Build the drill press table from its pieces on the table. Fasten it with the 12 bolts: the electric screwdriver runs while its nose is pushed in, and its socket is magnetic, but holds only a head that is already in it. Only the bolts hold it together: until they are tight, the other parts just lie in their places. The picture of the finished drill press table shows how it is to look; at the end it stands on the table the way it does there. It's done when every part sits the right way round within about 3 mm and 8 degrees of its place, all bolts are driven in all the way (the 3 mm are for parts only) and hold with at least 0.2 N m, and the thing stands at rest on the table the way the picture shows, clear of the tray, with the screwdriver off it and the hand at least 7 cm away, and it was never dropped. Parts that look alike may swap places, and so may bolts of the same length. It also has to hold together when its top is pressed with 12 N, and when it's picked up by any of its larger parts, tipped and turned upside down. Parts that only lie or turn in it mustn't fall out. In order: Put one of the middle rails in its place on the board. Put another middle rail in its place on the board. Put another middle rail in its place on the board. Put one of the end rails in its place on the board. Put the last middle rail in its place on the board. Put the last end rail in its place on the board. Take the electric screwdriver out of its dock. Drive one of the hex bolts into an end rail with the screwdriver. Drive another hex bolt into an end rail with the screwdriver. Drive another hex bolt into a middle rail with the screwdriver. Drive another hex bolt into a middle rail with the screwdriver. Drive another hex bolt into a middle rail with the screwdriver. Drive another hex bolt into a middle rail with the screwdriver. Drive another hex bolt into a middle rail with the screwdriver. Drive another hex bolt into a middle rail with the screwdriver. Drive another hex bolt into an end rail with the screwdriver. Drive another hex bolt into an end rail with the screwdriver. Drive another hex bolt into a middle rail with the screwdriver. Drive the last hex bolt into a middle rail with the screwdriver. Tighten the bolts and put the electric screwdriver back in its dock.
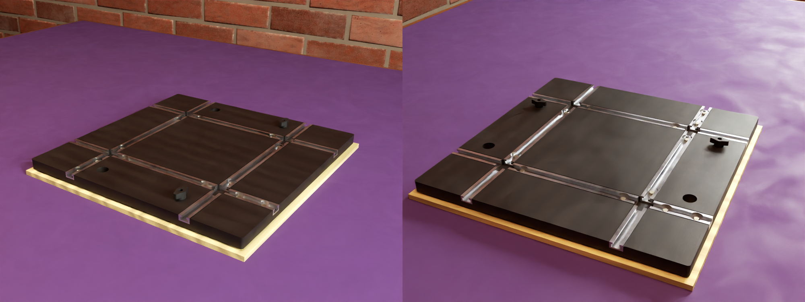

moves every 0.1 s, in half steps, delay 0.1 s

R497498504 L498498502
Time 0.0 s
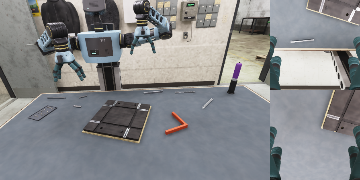C527 R415564419499600501600501498112t519434631i519566631m481566631r481434631e366533474 L510545460500600501400500501112t519566631i519434631m481434631r481566631e552524514

hold
hold
hold
R498500502
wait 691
Lt500495500i500505500m500505500r500495500
L505504497500504500500t500488500i500512500m500512500r500488500
L514512491500508500500t500488500i500512500m500512500r500488500
L527524477500516500500t500489500i500511500m500511500r500489500
L540536465500524500500t500489500i500511500m500511500r500489500
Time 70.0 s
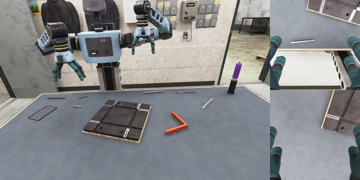C527 R415564419499600501600501498112t519434631i519566631m481566631r481434631e366533474 L511546459500600501400500502096t519556631i519444631m481444631r481557631e553524514

L555550452498534500500t500489500i500511500m500511500r500489500
L569560445498540500500t500489500i500511500m500511500r500489500
L581570443498546498500t500489500i500511500m500511500r500489500
L587578447498550498500t500489500i500511500m500511500r500489500
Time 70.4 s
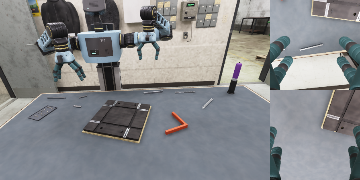C527 R415564419499600501600501498112t519434631i519566631m481566631r481434631e366533474 L519553452500600501402499519070t519542631i519456631m481456631r481544631e553527514

L591582456498552498500t500488500i500511500m500511500r500489500
L593584464498554500500t500488500i500512500m500512500r500488500
L594586479496554499500t500488500i500512500m500512500r500488500
L594586491496554499500t500494500i500512500m500512500r500488500
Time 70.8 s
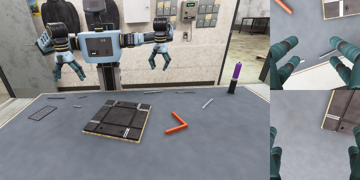C527 R415564419499600501600501498112t519434631i519566631m481566631r481434631e366533474 L534566443500600501411499547043t519528631i519469632m481469632r481532632e554531515

L594586510496554497500t500496499i500506499m500506499r500494499
L593584524498554498500t500497499i500503499m500503499
L592580540498552498500t500493498i500508497m500508497r500492497
L587576551498548498500t500490497i500513496m500513496r500486496
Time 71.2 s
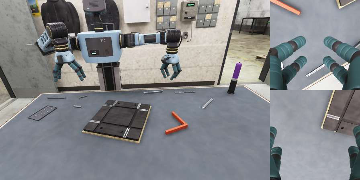C527 R415564419499600501600501498112t519434631i519566631m481566631r481434631e366533474 L550581443499600500430500571026t519520631i519478631m481478631r481522631e556536519

L580572566498546498500t500489497i500516495m500516495r500484495
L576572577498544500500t500505502i500496502m500496502r500504502
L570572586500542500500
L567572590500540500500
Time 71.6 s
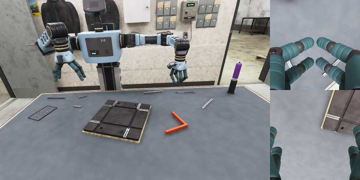C527 R415564419499600501600501498112t519434631i519566631m481566631r481434631e366533474 L564594453500600499452500588005t519511629i519490628m481490628r481510628e559539530

L566570594500538498500e501520572
L566568596500538498500
L565564598500536498500
L563564601500536500500e493516564
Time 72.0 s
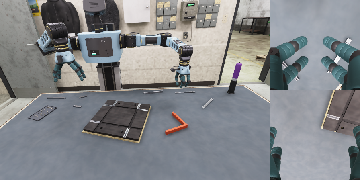C527 R415564419499600501600501498112t519434631i519566631m481566631r481434631e366533474 L575606467500600499473501596023t519519631i519481631m481481631r481519631e559542543

L559562598500534500500
L554560593500530500500
L545558579500526498500
L536558563500520498500
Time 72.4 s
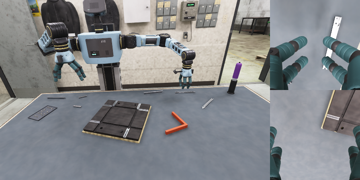C527 R415564419499600501600501498112t519434631i519566631m481566631r481434631e366534474 L586617483499600499493501600023t519520631i519480631m481480631r481520631e558544553

L524552544500514498500
L513546527500508500500e498508498
L505536513500504500500
L501526506
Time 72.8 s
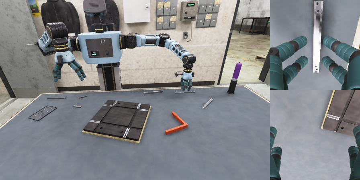C527 R415564419499600501600501498112t519434631i519566631m481566631r481434631e366534474 L591626492499600499502501600023t519520631i519480631m481480631r481520631e557545556

L499516504
hold
hold
hold
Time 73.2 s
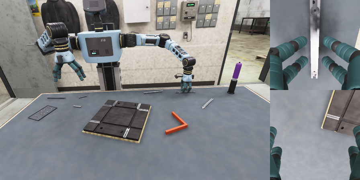C527 R415564419499600501600501498112t519434631i519566631m481566631r481434631e366533474 L591630493499600500503500600023t519520631i519480631m481480631r481520631e557546555

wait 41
L500502500
L502504500
L502506500
L500506502
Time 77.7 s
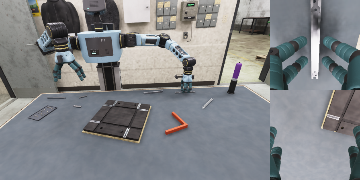C527 R415564419499600501600501498112t519434631i519566631m481566631r481434631e366533474 L592631492499600499503501600023t519520631i519480631m481480631r481520631e557546554

L498506502
L498506502
L498506502
L498506502
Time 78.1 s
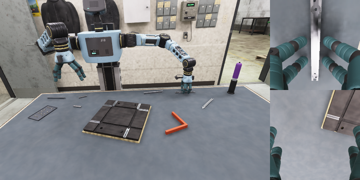C527 R415564419499600501600501498112t519434631i519566631m481566631r481434631e366533474 L592632492499600499503501600023t519520631i519480631m481480631r481520631e558546554

L498506502
L500506502
L500498502
hold
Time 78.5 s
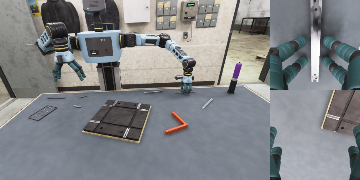C527 R415564419499600501600501498112t519434631i519566631m481566631r481434631e366533474 L592633492500600499503501600023t519520631i519480631m481480631r481520631e558545553

hold
hold
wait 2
Lt500495500i500505500m500505500r500495500
hold
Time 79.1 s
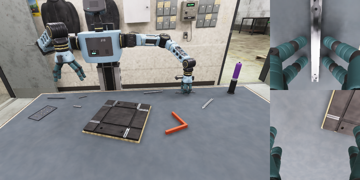C527 R415564419499600501600501498112t519434631i519566631m481566631r481434631e366533474 L592633492499600499503501600023t519520631i519480631m481480631r481520631e558545553

L498496502t500494500i500505500m500505500r500495500
Lt500494500i500505500m500505500r500495500
Lt500494500i500505500m500505500r500495500
Lt500499500i500505500m500505500r500495500
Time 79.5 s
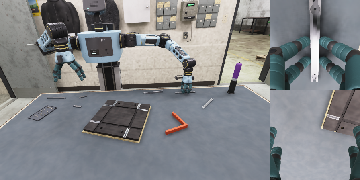C527 R415564419499600501600501498112t519434631i519566631m481566631r481434631e366533474 L592632492499600499503501600011t519513631i519486631m481486631r481514631e558545553

Lt500498499i500502499m500502499r500498499
Lt500493497i500509496m500509496r500492496
hold
hold
L498500502500500498500r500495498
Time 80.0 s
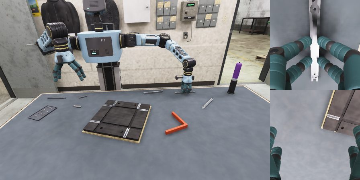C527 R415564419499600501600501498112t519434631i519566631m481566631r481434631e366533474 L592632492499600499503501600005t519510631i519489630m481489630r481510630e558545553

Lt500497499i500505499m500505499r500496499
Lt500496499i500506498m500506498r500495498
Lt500496498i500507497m500507497r500493497
Lt500495497i500508496m500508496r500492496
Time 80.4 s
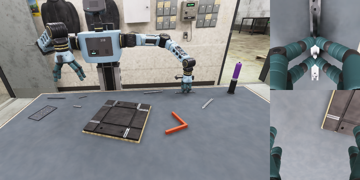C527 R415564419499600501600501498112t519434631i519566631m481566631r481434631e366533474 L592632492500600500503500600000t519507629i519493629m481493629r481507629e558545553

Lt500494497i500509496m500509496r500491496
Lt500493497i500511495m500510495r500489495
Lt500492496i500512494m500511494r500488494
Lt500491496i500513494m500512494r500487494
Li500514493m500514493r500486493
Lt500490495i500515492m500515492r500485492
Lt500489494i500516491m500516491r500483491
Li500517491
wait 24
L497498504
L497490504
L496480501
L492466500
L482454496498502500500
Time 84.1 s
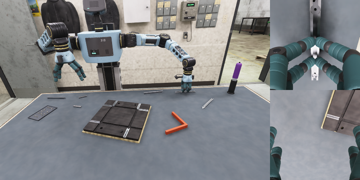C527 R416564419499600501600501498112t519434631i519566631m481566631r481434631e366533474 L592630492500600500503500600000t519507629i519493629m481493629r481507629e558545554

L468444489
L447440481498504502500t500489495
L428440473498504502500
L409442465498506502500e498502510
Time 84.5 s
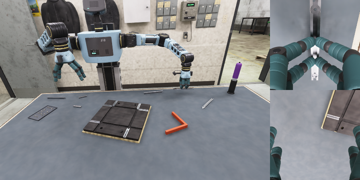C527 R415564419499600501600501498112t519434631i519566631m481566631r481434631e366533474 L586621490500600498505502600000t519507629i519493629m481493629r481507629e557545558

L396444458498506502500
L389446454496508501500
L385448453495508503500
L383454453495508503500
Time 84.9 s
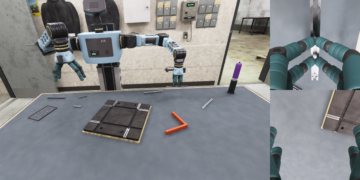C527 R415564419499600501600501498112t519434631i519566631m481566631r481434631e366533474 L569612483500600497508503600000t519507629i519493629m481493629r481507629e556545559

L383458453495508503500
L383464453495508503500
L382470451495508503500
L377478452495508503500
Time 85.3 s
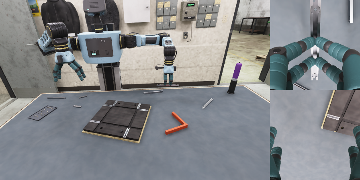C527 R415564419499600501600501498112t519434631i519566631m481566631r481434631e366533474 L551606475499600494513506599000t519507629i519493629m481493629r481507629e558543555

L375488453496508501500
L375494453496508501500
L377500454495508503500
L377506452495508503500e496486401
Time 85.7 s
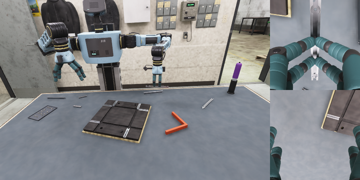C527 R415564419499600501600501498112t519434631i519566631m481566631r481434631e366533474 L531604466499600492517508598000t519507629i519493629m481493629r481507629e559542544

L375514451495508503500
L377524452495508503500e481482386
L377530452495508503500
L381536453495508503500e463490382
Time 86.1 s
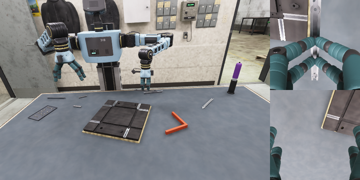C527 R415564419499600501600501498112t519434631i519566631m481566631r481434631e366533474 L511606458498600490521510597000t519507629i519493629m481493629r481507629e558540526

Re506506499 L383538453494508501500
L387540454494506501500e446498388
Re506508499 L391542455494506501500
L404544461496506501500e440502408
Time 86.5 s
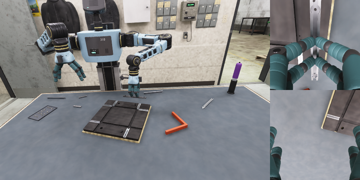C527 R415564419499600501600501498112t519434631i519566631m481566631r481434631e365532474 L492613450497599488525512596000t519507629i519493629m481493629r481507629e551540507

L421550469496506501500
L443546478496504501500
L462542486
L479534494
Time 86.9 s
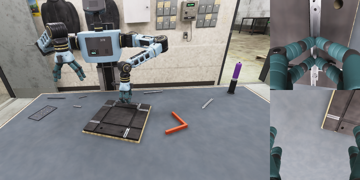C527 R415564419499600501600501498112t519434631i519566631m481566631r481434631e366533474 L479621445497599487528514595000t519507629i519493629m481493629r481507629e542541494

L492526498
L498514502
hold
hold
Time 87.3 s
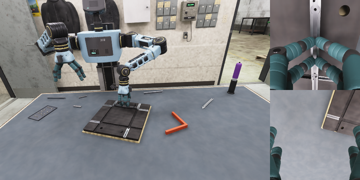C527 R415564419499600501600501498112t519434631i519566631m481566631r481434631e366533474 L478625444496599486528514595000t519507629i519493629m481493629r481507629e540544492

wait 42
L496500499
L496502497500500502500
L496504497
L498504500
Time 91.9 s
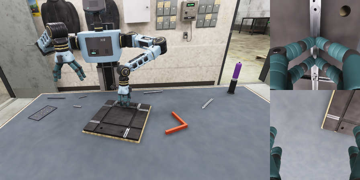C527 R415564419499600501600501498112t519434631i519566631m481566631r481434631e366533474 L477625444496599486528515595000t519507629i519493629m481493629r481507629e540544492

L498504502
L498504502
L497502504
hold
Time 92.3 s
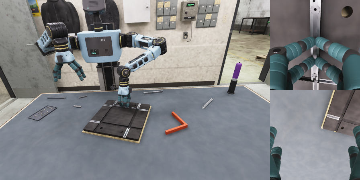C527 R415564419499600501600501498112t519434631i519566631m481566631r481434631e366533474 L477626443495599486528515595000t519507629i519493629m481493629r481507629e539544491

L499498504
L501500504
L500500502507500497500
L498502500515500495500
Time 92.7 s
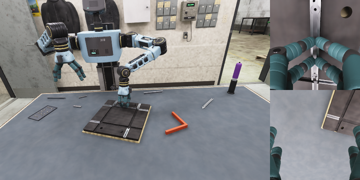C527 R415564419499600501600501498112t519434631i519566631m481566631r481434631e366533474 L477627444495599486528515595000t519507629i519493629m481493629r481507629e540544492

L496502497522500494500
L496504497522500494500
L496506497515500495500
L498508500
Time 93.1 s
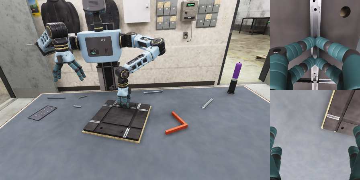C527 R415564419499600501600501498112t519434631i519566631m481566631r481434631e366533474 L477627443499600497528504596000t519507630i519494629m481494629r481507629e536544489

L498510500
L498512502t500488494
hold
hold
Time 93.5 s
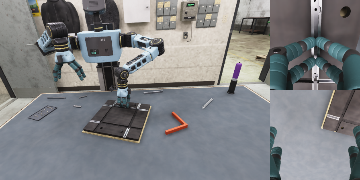C527 R415564420499600501600501498112t519434631i519566631m481566631r481434631e366533474 L477627443499600499528501596000t519508630i519494628m481494628r481508630e535545487

Li500515492
L500510502
Le495498495
hold
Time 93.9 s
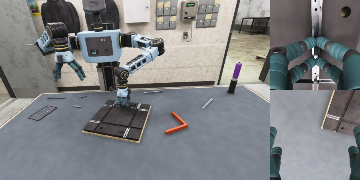C527 R415564419499600501600501498112t519434631i519566631m481566631r481434631e366533474 L477627443499600499528502596000t519508630i519495628m481495628r481508630e535545487

hold
hold
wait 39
L500508502
L500504502
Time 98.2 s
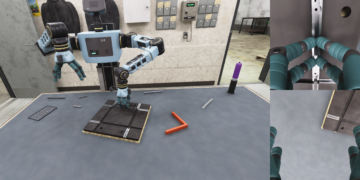C527 R415564420499600501600501498112t519434631i519566631m481566631r481434631e366534474 L477627443499600499528502596000t519508630i519495628m481495628r481508630e535544487

L500498502498500502500
L499492504493500503500
L498488502489500504500
L498486502487500505500
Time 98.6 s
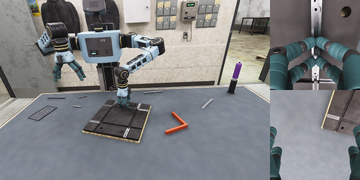C527 R415564419499600501600501498112t519434631i519566631m481566631r481434631e366534474 L477626443499600497528504596000t519508630i519494628m481494628r481508630e535544487

L500488502489500506500
hold
hold
hold
